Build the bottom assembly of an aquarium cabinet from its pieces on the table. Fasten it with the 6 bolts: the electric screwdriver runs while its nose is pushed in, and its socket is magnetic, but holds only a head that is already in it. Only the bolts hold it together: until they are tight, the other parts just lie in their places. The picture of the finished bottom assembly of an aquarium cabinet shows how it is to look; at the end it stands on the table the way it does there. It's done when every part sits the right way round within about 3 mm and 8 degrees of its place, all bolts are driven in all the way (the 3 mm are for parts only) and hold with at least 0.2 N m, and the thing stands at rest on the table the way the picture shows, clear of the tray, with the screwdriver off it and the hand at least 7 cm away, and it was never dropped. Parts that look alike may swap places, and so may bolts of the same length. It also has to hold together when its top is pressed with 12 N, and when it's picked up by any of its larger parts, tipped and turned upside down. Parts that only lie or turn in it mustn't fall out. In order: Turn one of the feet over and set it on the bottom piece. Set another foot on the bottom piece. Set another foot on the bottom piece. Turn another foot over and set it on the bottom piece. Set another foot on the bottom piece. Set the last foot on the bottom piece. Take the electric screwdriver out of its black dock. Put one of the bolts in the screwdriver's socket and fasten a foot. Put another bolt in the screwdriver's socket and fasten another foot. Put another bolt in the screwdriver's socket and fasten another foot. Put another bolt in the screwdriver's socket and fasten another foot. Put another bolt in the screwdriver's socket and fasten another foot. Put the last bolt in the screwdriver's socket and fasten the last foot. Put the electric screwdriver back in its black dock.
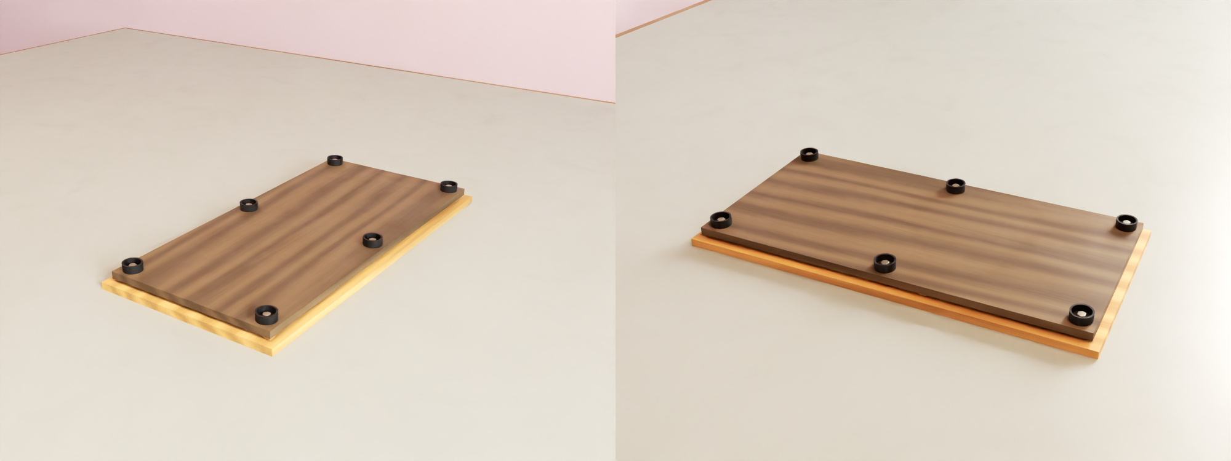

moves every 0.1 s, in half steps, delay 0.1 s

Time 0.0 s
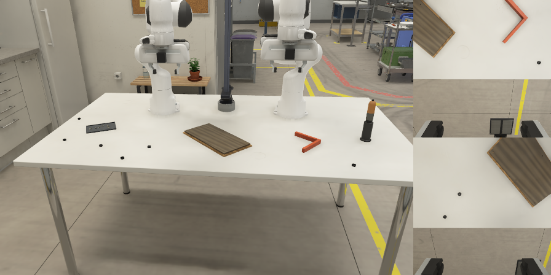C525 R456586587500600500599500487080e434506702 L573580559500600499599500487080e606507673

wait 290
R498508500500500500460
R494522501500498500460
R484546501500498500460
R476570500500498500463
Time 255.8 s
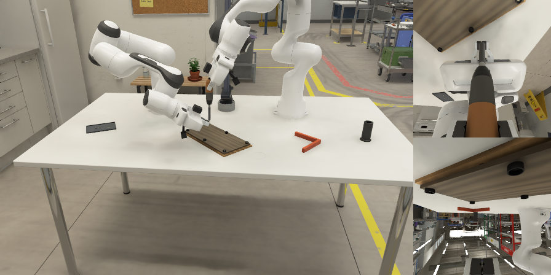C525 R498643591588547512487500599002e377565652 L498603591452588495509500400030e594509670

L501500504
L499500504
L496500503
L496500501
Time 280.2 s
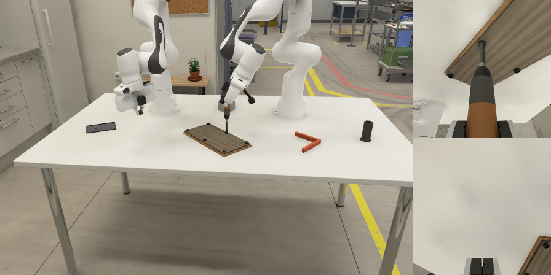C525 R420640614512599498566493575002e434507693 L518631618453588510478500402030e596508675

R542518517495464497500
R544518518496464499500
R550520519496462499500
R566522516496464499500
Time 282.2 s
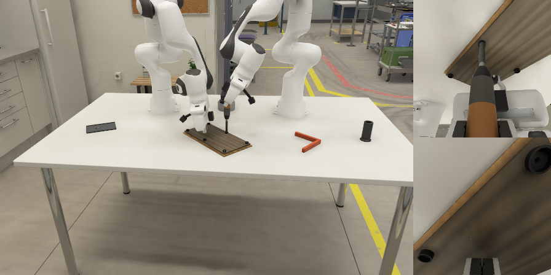C525 R494664615515599499513499599002e445522662 L518631618453588510479500402030e596508675

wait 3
R500500500
hold
L500506500
L500508500
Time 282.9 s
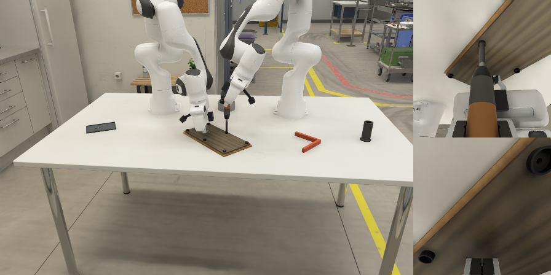C525 R493664615515599499513499599002e445522662 L518631618453588510478500402030e596508675

hold
hold
hold
hold
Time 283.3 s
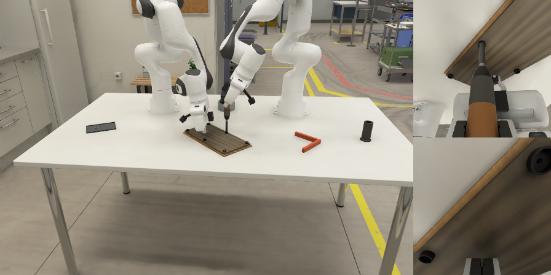C525 R493664615515599499513499599002e445522662 L518631618453588510479500402030e595508675

hold
hold
hold
hold
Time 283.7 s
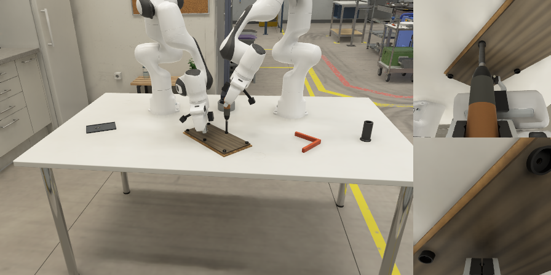C525 R493664615515599499513499599002e445522662 L518631618453588510479500402030e595508675

hold
hold
hold
hold
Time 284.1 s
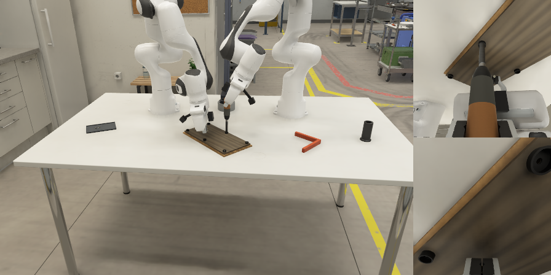C525 R493664615515599499513499599002e445522662 L518631618453588510479500402030e595508675

hold
hold
hold
hold
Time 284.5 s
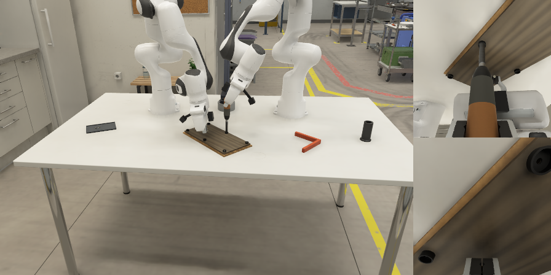C525 R493664615515599499513499599002e445522662 L518631618453588510479500402030e595508675

hold
R500506500 L500506500
R500512500
R500512500 L500508500
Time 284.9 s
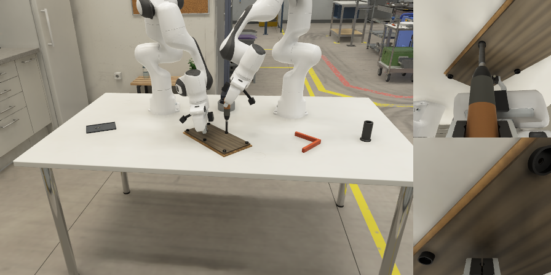C525 R493665615515599499513499599002e446522662 L518631618453588510478500402030e595508675

R502508500
hold
R500504500
R498504500
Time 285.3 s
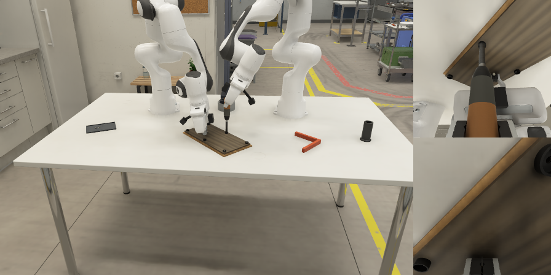C525 R493666615515599499513499599002e446523660 L518632618453588510479500402030e595508674

R498504500
R500502500
R500502500
R500502500 L500502500
R500502500 L500498500
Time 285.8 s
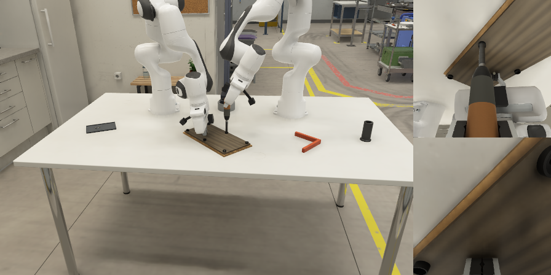C525 R493667615515599499513499599002e447524659 L518632618453588510478500402030e595508674

R500504500
R500506500
R500510502
R500512502 L500502500
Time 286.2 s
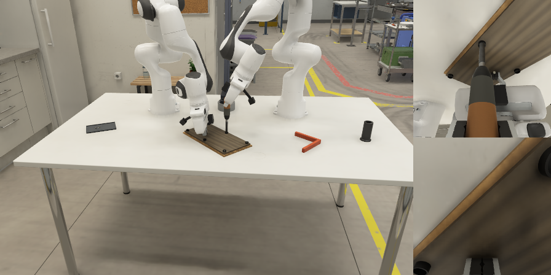C525 R493667615515599499513499599002e447524659 L518631618453588510479500402030e595508675

R500514502 L500494500
L500486502
L500476500
L500472500
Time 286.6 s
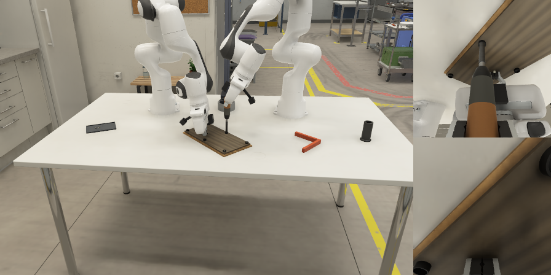C525 R493667614515599498513500599002e447524659 L518629618453588510478500402030e597507677

L502482498
hold
L500498500
hold
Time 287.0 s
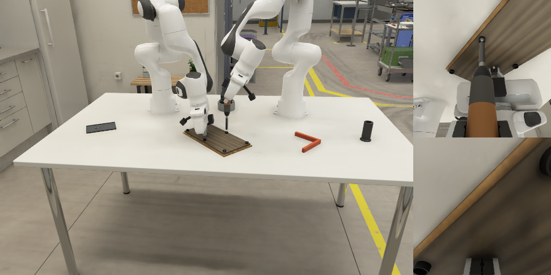C525 R493667614515599498513500599002e447524659 L518626618453588510478500402030e598507678

hold
hold
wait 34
R498504502
R500488502500498498500
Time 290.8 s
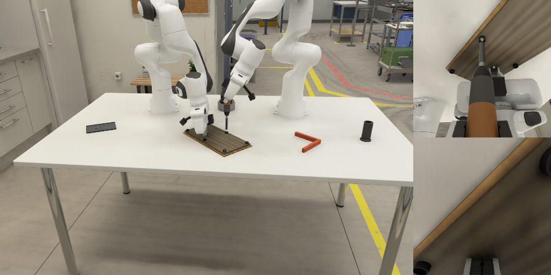C525 R493667614515599498513500599002e447524659 L518626618453588510478500402030e598507678

R506462487500496492500
R512434465501496484500
R517430448503494475500 L500488500
R521440439504490469500 L500472498
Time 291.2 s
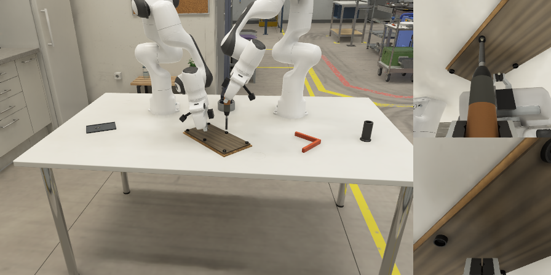C525 R495658610523597499511499599002e440521662 L518626618453588510478500402030e598507678

R520452433504490465500 L497450484
R514460434503490463500 L495432464500504500500
R508468444503492461500 L492420447500506500500
R501476451501492461500 L490418437500506500500
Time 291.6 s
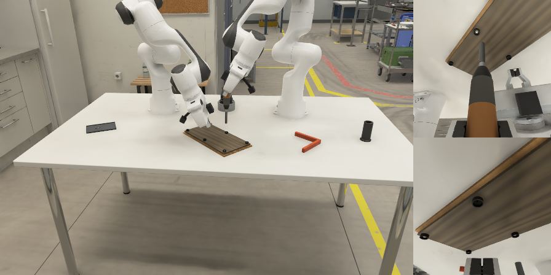C525 R499648598545589504502495600002e422525657 L517615614453588511477500403030e602506682

R497482460501492461500 L490420435500506500500
R492484469501492463500 L490420433498506502500
R488486478499492464500 L474436438498506502500
R483490485499494462500 L453458446500504500500
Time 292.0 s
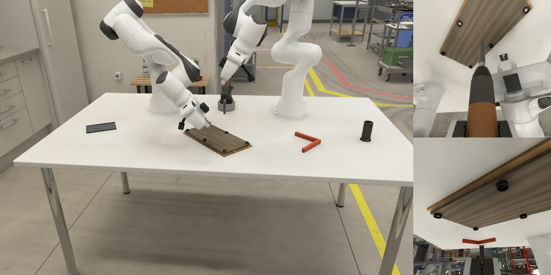C525 R498644590566575508494495600002e402537651 L515598600454588513472499404030e603506681

R479494494499494462500 L435488465500504500500
R476496500499494464500 L431506478
R489496506500494467500 L444514492
R510496510499496472500 L464510494
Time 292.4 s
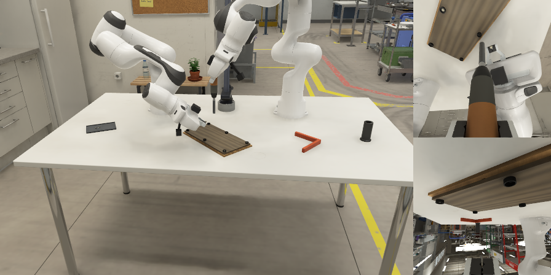C525 R494643589582556510489498599002e383554652 L502596593455588514470500405030e597508671

R522498510499496482500 L483506497
R521500506
R515500503502500498500
R509500502 L500498500
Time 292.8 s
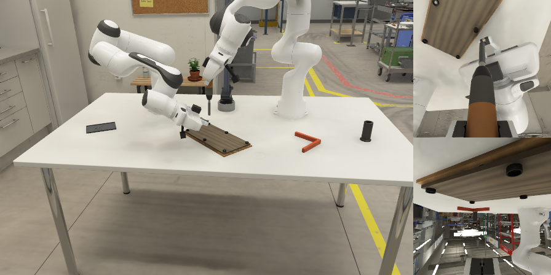C525 R498643591588546512486500599002e377564652 L498598592454588514470499405030e594509668

hold
R500500500 L500498500
hold
hold
hold
R500500500
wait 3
L500500500
L500508498500496500500
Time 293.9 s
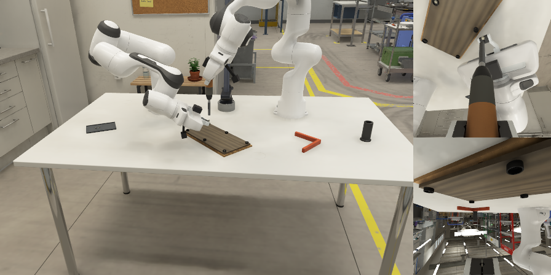C525 R498643591588546512486500599002e377564652 L498597592454588514470499405030e594509668

L499516496500494500500
L498520498
L498516498500498500500
L500510500
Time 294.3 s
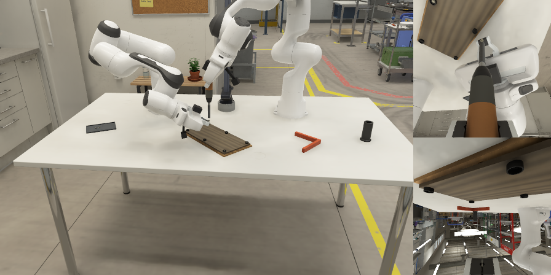C525 R498643591588546512486500599002e377564652 L498601592453588513473499404030e593509667

L502506500
L500504500
L500504498
L500502498
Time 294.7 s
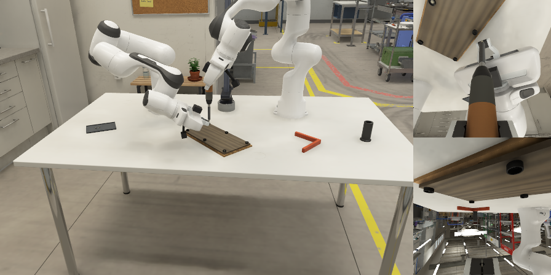C525 R498643591588546512486500599002e377564652 L498603592454588512473499404030e593510667

L501500496
L502500498
L504500501
R500498500 L503500504
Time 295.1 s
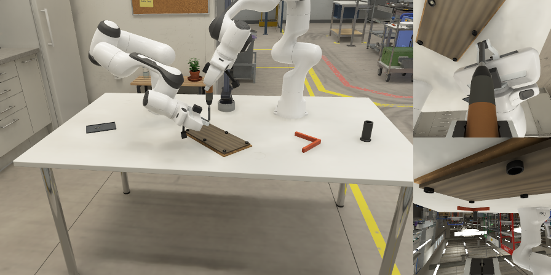C525 R498643591588546512486500599002e377564652 L498603591453588513473500404030e592510666

L501500504
L497500505
hold
L496502501
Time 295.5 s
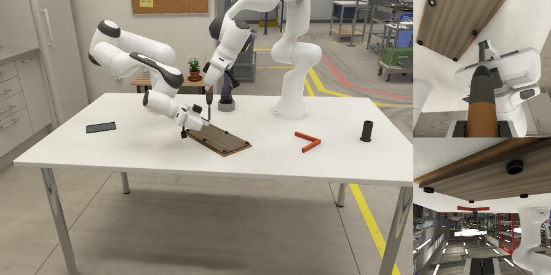C525 R498643591588546512486500599002e377564652 L498603592453588512473499404030e593510667

L496500499
L498500498
L499498496
L502500498
